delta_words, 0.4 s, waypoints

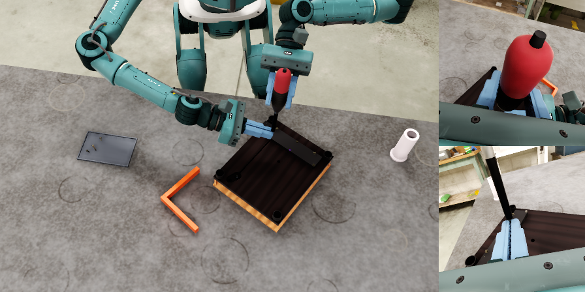R 128 935 641, 96 25 -16, -16 0 -99, 2. L 136 789 624, -19 50 -84, -98 -1 22, 34. Base. Camera 1830, 0 84 54, 100 0 0

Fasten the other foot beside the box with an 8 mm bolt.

R up 1 tipaway 0 close 1 L down 9 close 24 B500500500
